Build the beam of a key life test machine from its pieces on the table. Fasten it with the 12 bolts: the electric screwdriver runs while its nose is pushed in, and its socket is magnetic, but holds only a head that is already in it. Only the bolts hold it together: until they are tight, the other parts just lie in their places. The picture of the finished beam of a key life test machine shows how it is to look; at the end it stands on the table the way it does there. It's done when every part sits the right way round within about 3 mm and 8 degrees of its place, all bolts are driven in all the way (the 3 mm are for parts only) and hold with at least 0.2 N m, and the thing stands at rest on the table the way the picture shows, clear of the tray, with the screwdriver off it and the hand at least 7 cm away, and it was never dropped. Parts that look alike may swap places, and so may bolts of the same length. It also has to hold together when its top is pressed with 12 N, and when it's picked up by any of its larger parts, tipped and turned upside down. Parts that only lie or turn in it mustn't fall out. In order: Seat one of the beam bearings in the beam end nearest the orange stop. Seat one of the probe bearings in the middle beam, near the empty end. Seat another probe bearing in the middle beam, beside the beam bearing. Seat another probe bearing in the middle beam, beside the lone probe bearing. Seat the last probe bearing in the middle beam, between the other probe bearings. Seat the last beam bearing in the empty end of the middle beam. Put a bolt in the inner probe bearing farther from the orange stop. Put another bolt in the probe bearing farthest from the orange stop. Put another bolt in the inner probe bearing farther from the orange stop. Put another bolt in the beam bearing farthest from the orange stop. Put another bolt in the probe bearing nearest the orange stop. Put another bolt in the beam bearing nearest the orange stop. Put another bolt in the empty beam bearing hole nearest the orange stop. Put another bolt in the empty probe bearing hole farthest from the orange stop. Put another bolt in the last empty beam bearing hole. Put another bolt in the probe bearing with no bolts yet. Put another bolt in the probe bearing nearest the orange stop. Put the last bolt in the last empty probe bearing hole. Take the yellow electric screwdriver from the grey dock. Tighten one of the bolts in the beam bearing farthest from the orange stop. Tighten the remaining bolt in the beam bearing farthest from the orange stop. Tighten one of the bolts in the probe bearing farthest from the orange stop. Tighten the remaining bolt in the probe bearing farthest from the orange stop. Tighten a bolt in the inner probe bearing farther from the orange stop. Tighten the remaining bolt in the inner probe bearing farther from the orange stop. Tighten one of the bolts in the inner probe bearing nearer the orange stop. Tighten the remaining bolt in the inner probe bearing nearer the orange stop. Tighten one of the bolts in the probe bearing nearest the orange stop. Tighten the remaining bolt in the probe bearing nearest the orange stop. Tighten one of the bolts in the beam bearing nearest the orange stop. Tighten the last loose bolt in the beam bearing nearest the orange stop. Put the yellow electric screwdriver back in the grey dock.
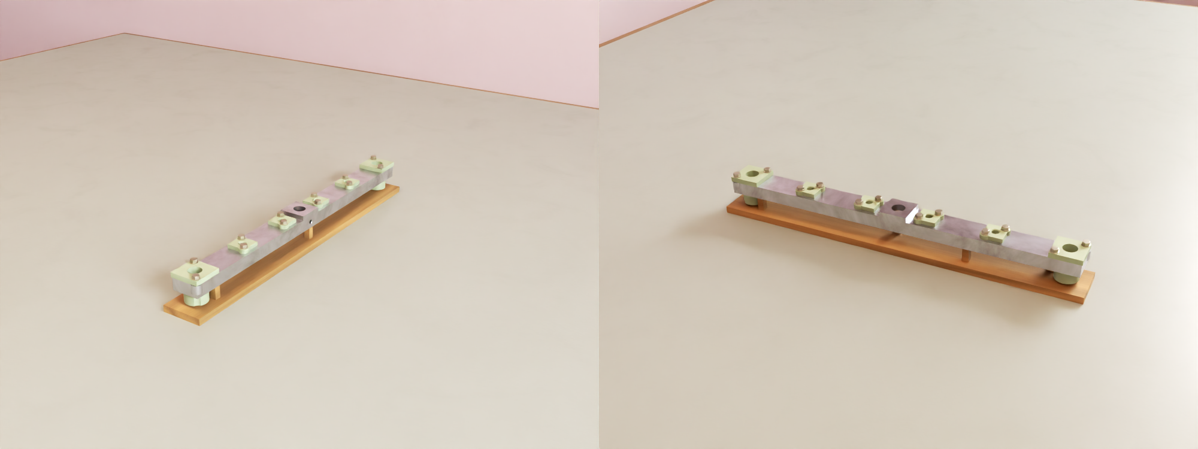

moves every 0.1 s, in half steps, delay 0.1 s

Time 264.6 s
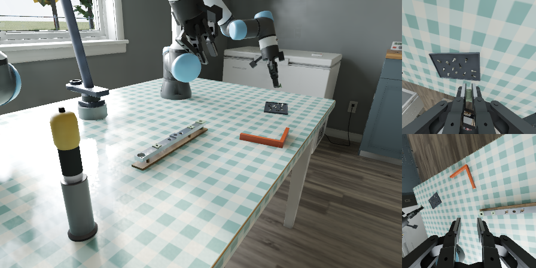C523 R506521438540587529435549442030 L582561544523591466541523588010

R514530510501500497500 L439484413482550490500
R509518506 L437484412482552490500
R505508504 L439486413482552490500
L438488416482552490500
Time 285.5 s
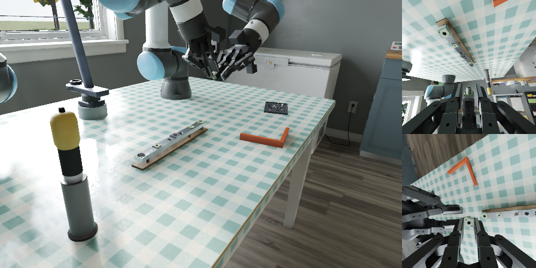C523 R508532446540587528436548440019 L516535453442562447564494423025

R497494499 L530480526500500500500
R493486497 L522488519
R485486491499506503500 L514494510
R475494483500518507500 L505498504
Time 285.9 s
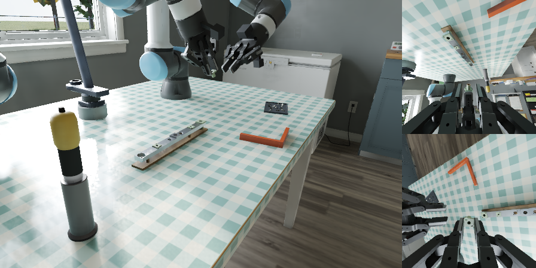C523 R507530446540588527435548441019 L522531458442562446564494424025

R467512474500532514500
R460536466499546524500
R453556463499558529500
R448568459498564530500 L500500500
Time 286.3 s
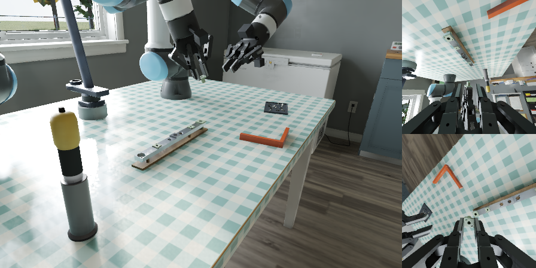C523 R499535439534593517415538463019 L522531458442562447564494424025

R447570457499564532500
R446568456499564532500
R447564457497562533500
R451560463498558530500
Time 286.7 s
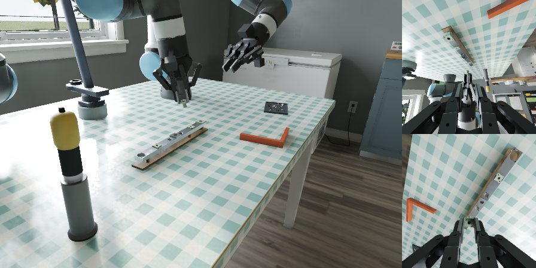C523 R487550430516599504402516509019 L522531458442562447564494424025

R460554471499550524500
R475548483499532517500
R487542491499518510500
R495538496
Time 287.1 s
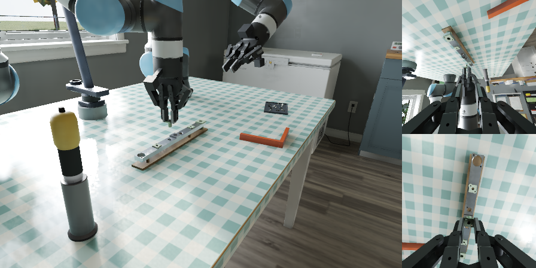C523 R480562424500600500408500539019 L522531458442562447564494424025

R499532498
R500522500
R500514500
hold
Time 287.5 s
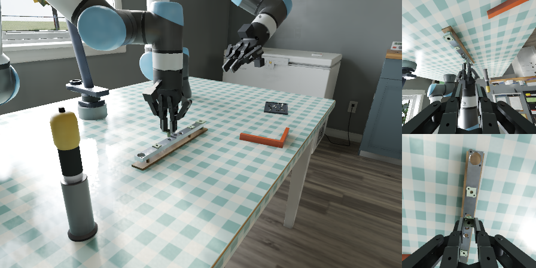C523 R479568424500600500409500541019 L522531458442562447564494424025

hold
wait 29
R500502500
R501504502
R501506502
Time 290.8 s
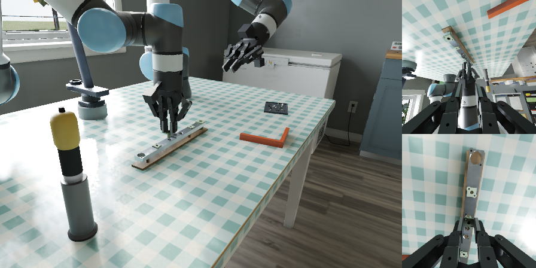C523 R479569424500600500409500541019 L522531458442562447564494424025

R503506501
R502506499
R500506500
R498506501
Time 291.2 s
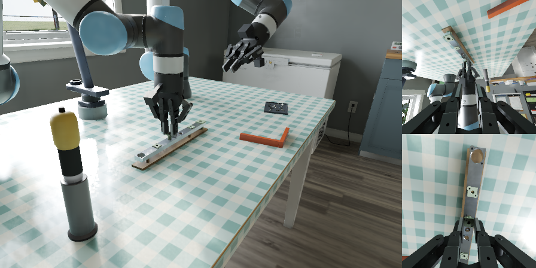C523 R480570424500600500409500541019 L522531458442562447564494424025

R500504500
R500506500
R500506500
R500506500
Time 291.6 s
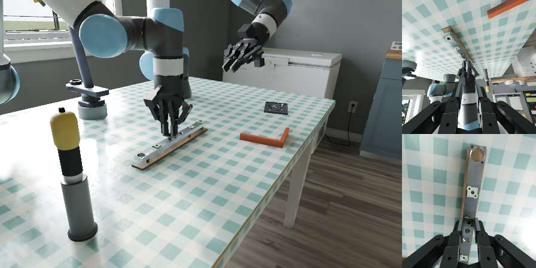C523 R480571424500600500409500541019 L522531458442562447564494424025

R500508500
R500510500
R501510502
R501508502
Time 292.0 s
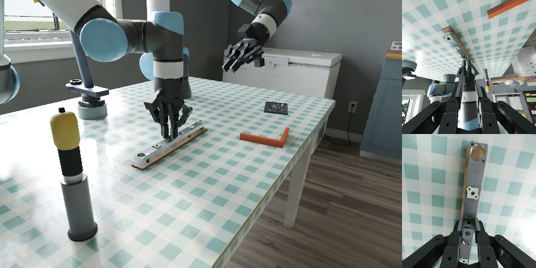C523 R480573424500600500409500541019 L522531458442562447564494424025

R500506500
R502506499
R500500500
R500500500
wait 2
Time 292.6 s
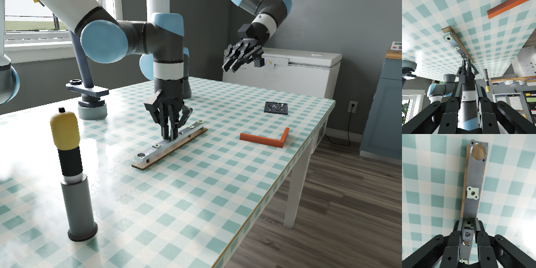C523 R480573424500600500409500541019 L522531458442562447564494424025

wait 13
R500498500
hold
hold
R500498500500500500515
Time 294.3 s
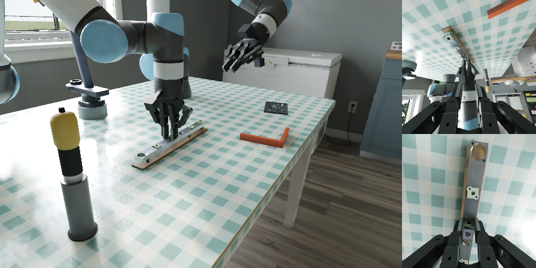C523 R480573424500600500409500541019 L522531458442562447564494424025

R500498500500500500508
hold
hold
hold
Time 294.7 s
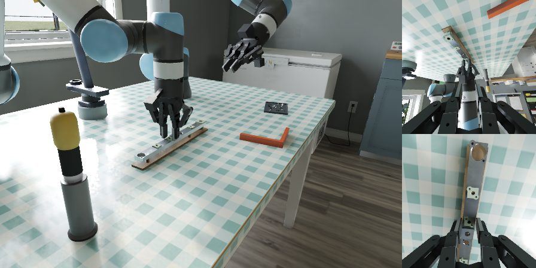C523 R480573424500600500409500541027 L522531458442562447564494424025

hold
R500492500
R502480499
R502474499
R500474500
R498480501
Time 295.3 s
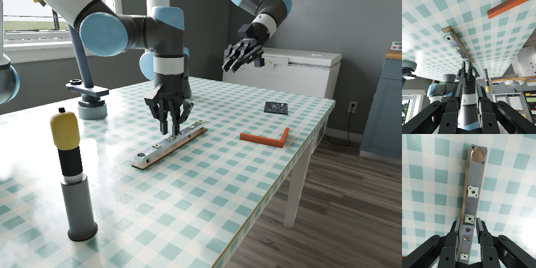C523 R480569424500600500409500541027 L522531458442562447564494424025

hold
hold
hold
hold
